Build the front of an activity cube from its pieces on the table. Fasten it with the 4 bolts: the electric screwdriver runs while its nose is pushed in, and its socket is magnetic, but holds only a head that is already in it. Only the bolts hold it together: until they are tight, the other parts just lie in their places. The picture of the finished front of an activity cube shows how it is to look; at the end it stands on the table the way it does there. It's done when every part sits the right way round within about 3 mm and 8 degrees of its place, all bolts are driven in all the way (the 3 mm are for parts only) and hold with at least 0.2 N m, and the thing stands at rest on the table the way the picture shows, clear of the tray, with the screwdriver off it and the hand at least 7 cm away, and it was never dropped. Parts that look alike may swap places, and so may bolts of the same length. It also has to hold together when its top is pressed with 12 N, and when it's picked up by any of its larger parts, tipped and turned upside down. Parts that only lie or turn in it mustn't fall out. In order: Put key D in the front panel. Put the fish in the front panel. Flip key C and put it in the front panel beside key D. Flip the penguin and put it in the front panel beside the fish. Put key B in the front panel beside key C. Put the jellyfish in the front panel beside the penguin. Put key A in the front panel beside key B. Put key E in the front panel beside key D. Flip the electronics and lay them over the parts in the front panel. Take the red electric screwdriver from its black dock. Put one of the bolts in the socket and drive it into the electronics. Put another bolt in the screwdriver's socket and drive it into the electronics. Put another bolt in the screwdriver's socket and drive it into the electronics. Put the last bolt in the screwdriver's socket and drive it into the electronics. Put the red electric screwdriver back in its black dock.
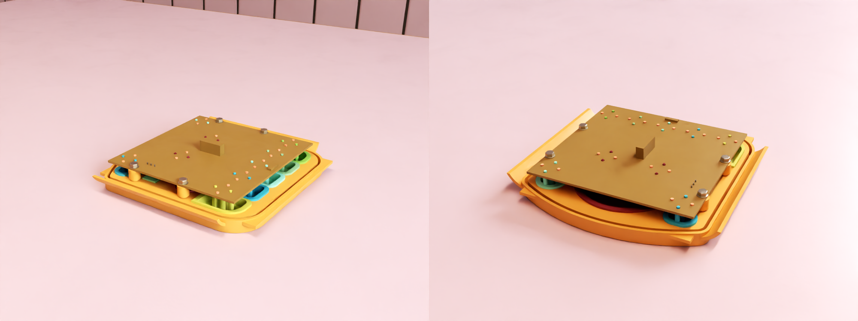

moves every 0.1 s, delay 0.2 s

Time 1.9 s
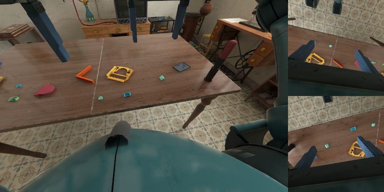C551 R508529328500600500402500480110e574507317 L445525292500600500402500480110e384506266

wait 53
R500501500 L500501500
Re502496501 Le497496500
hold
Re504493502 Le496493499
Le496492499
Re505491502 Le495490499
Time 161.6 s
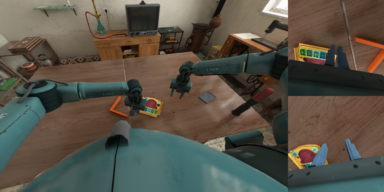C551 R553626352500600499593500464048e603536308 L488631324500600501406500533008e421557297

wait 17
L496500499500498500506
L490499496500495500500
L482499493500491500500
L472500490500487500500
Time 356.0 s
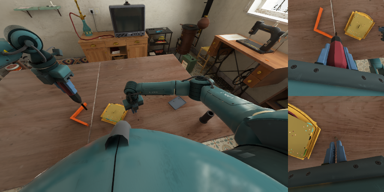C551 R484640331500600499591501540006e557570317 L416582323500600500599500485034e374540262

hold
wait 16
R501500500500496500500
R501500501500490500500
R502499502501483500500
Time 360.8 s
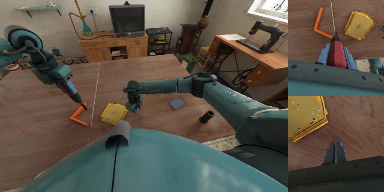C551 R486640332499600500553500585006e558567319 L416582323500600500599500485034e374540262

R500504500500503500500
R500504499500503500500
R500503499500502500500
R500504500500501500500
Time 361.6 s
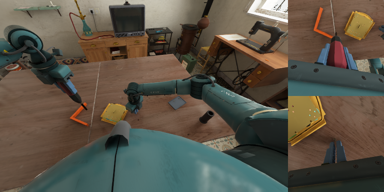C551 R486643332500600500558500582006e557569318 L416582323500600500599500485034e374540262

R500504500
R500503500
R500502500
R500500500
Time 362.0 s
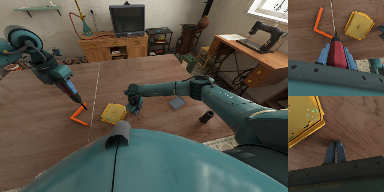C551 R486645331500600500558500582006e557570318 L416582323500600500599500485034e374540262

hold
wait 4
R500500500500500500494
hold
hold
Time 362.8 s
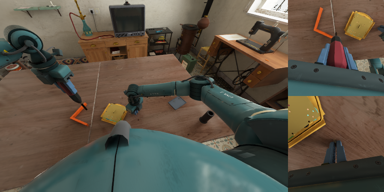C551 R486645331500600500558500582006e557570318 L416582323500600500599500485034e374540262

hold
hold
hold
R500500500
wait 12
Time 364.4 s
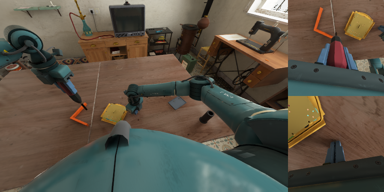C551 R486645331500600500558500582002e557570318 L416582323500600500599500485034e374540262

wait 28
R500495500 L505498501
R500488500500500501500 L512498502
R501481501501497507500 L522497504
R503476503502492516500 L532497507
R504477504503488524500 L541496509
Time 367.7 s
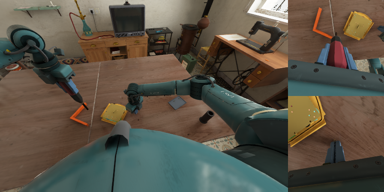C551 R486643332499600500558501582002e558569318 L418582324500600500599500485034e375540264

R504482505504486530500 L548495510
R504486504505485532500 L551495510
R504487505506485533500 L551495509
R505489505508487531500 L548496509
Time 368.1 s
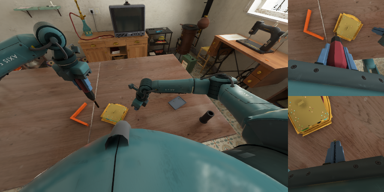C551 R487634333466594502541513590002e577568315 L435581328500600499599500485034e383540275

R505490505509490529500 L544496509
R504491504509491527500e520521472 L540497508
R504492505510492526500e511535465 L540497508
R504492505510492526500e501544460 L542496509
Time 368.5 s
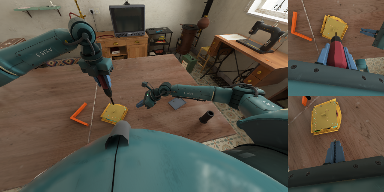C551 R489628335427569501516516597002e595571304 L456579332500600499599500485034e397539288

R499492503509493523500 L541495508
R490492501508494520500 L539496507
R484493500505496513500 L530497506
R484496499502499505500 L521498504
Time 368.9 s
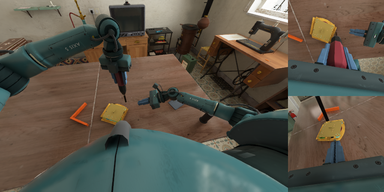C551 R490625338407538499501505600002e596587290 L474578336500600499599500485034e411537296

R489498500 L511498502
hold
R500499500
hold
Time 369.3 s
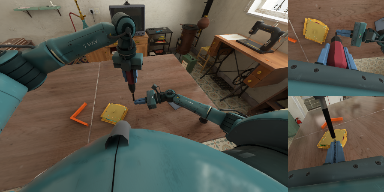C551 R484623338404527498498500600002e590592288 L484578338500600500599500485034e421537300

R500500499
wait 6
L500499500
L500500500
L500501499
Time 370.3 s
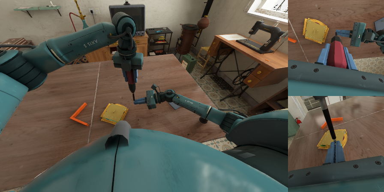C551 R484623338404527498498500600002e590592288 L484578338500600500599500485034e421537300

L499502499
hold
L500501500
L500501500
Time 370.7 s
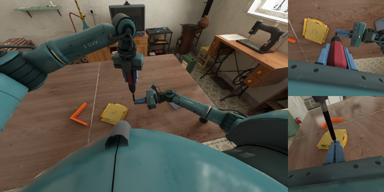C551 R484623338404527498498500600002e590592288 L484579338500600500599500485034e420537300

L500501500
L500501500
L500501500
L500501500
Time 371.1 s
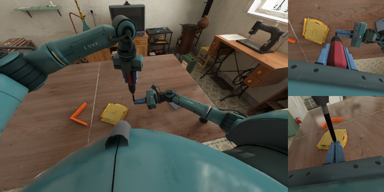C551 R484623338404527498498500600002e590592288 L484579338500600500599500485034e420537299

hold
hold
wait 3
Le499495500
hold
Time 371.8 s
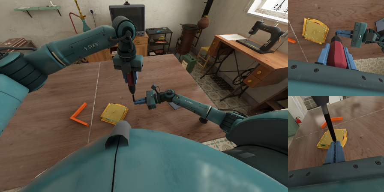C551 R484623338404527498498500600002e590592288 L484580338500600499599500485034e420538299

L500502499
L500503499
R500498500 L500504499
hold
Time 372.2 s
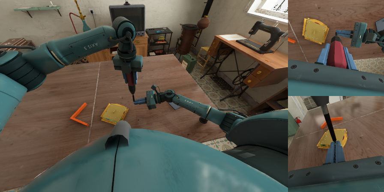C551 R484623338404528498498500600002e590592288 L484580338500600500599500485034e420537299

L500503500
L500504500
L500505499
L500502499
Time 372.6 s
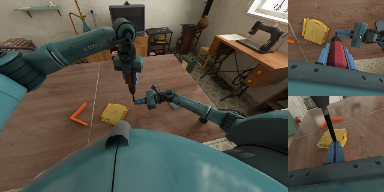C551 R484623338404528498498500600002e590592288 L484581338500600500599500485034e420537299

hold
hold
L500502500
hold
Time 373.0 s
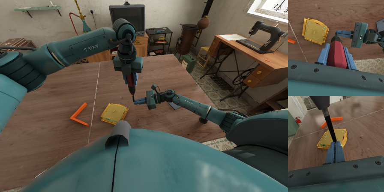C551 R484623338404528498498500600001e590592288 L484581337500600500599500485034e420537299

R499498500500500505500 L501503499
R498497500500500510500 L501502499
R497497499500500513500
R497497500500500513500
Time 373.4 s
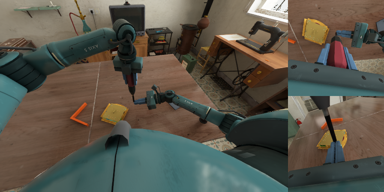C551 R484623338403523498498500600001e590593288 L483582338499600500599501486034e420537299

R497497500500500513500 L502501499
R497497500500500513500
R500500499500500495500 L500499500500500500500
hold
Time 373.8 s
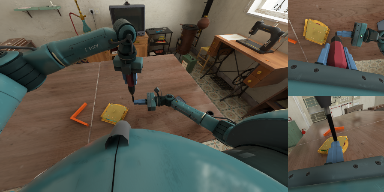C551 R483623338400505498498500600000e584599283 L483581338498600501599502486034e420537299

hold
hold
hold
hold
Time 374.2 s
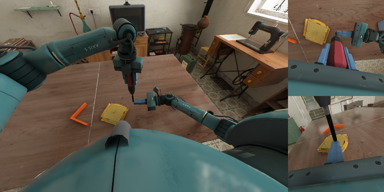C551 R483623338401513498498500600000e586598284 L483581338498600500599502486034e420537299

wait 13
R500500500
R500501500
hold
R500501500500500501514
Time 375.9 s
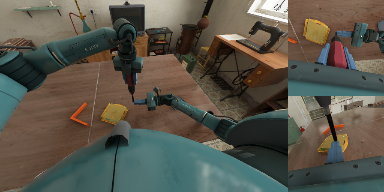C551 R483623338401512498498500600000e586598284 L483581338498600501599502486034e420537299

R501500500500500500508
hold
R500500500500500500500
hold
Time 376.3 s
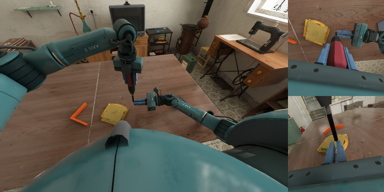C551 R483624338401512498498500600006e585598283 L483582338498600501599502486034e420537299

hold
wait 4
L499498500
L494496500
R499500500 L487495500
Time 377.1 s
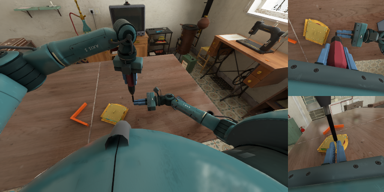C551 R483624338401512498498500600006e585598284 L483582338498600501599502486034e420537299

R494502500500500497500 L478498501
R487504500500500494500 L469503502
R477506500501500491500 L461508504
R469509500501500487500 L457511505
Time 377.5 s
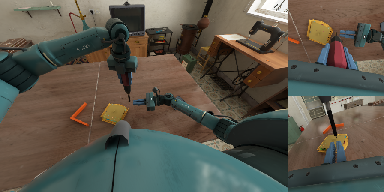C551 R481624338401515498498500600006e585598284 L476581338498600501599502486034e415537298

R462511500500500483500 L455513506500500499500
R459512500500500482500 L455513506
R463512500501500483500 L458512506499500500500
R470511500501501486494 L464511505
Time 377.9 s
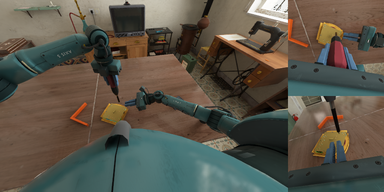C551 R467629338406535497497500600006e579594294 L457587340499600501599501486034e402540292

R479509500500501490500 L473509504500500500500
R485508500500500493500 L481508503
R489508500500500494500 L487509502
R491508500500500495500 L492510501
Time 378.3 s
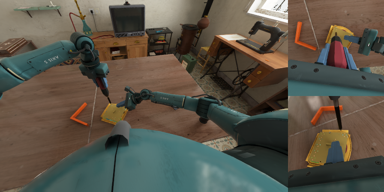C551 R455633338414552498498500600000e568587305 L443592342500600500599500486034e394542286

R495510500 L496510500
R498512500500500499500 L499509500
R499511499 L500504500
R500509500
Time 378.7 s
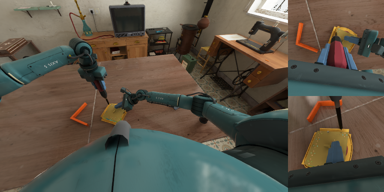C551 R452638338417556498498500600000e562586307 L439597343500600500599500485034e393544284

R501508499
L500499500
hold
hold
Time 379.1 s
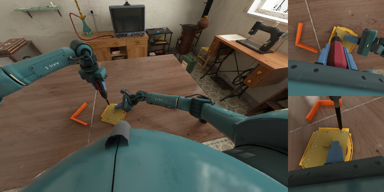C551 R451639338417555498498499600000e561587306 L439598343500600500599501485034e392545284

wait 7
L500500500
L500501500
L500501500
L500501500
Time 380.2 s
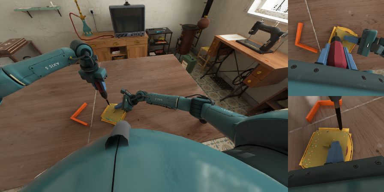C551 R451639338417555498498499600000e561587306 L439598343500600500599500485034e392545284

L501501499
L501501499
L500501500
L500501500
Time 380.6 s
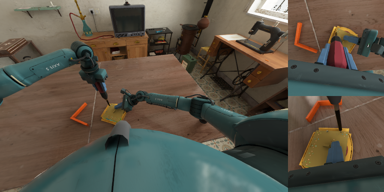C551 R451639338417555498498499600000e561587306 L440599342500600500599500485034e392546284

L500501500
L500502499
hold
L500501500
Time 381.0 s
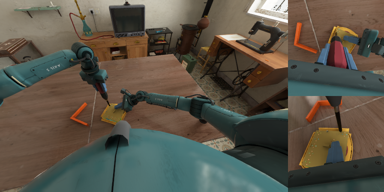C551 R451639338417555498498499600000e561587306 L440600342499600501599501485034e392546284

L501501500
L501502499
hold
hold
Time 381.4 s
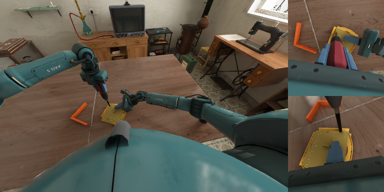C551 R451639338417555498498499600000e561587306 L440600342499600501599501486034e392546284

L500501500
hold
hold
hold
hold
hold
L500500500
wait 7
Le502513499
L500501500
L500502500
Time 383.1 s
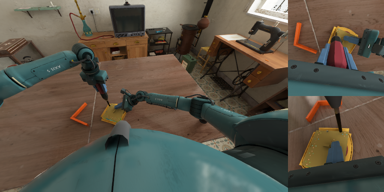C551 R451639338417555498498499600000e561587306 L440600342499600501599501485034e392546284

L500503500
L500504500
L500504500
L500504500
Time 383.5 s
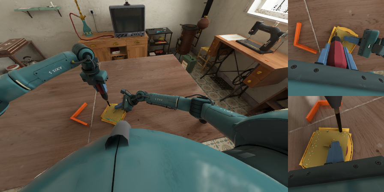C551 R451639338417555499498499600000e561587306 L440601342499600501599501486034e393550284

L500504500
L500504500
L500505499
hold
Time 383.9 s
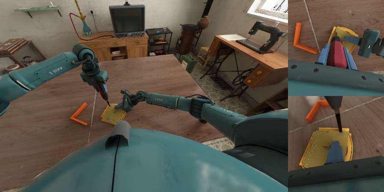C551 R451639338417555499498499600000e561587306 L440601342499600501599501486034e393550284

hold
L500504500
hold
L500504500
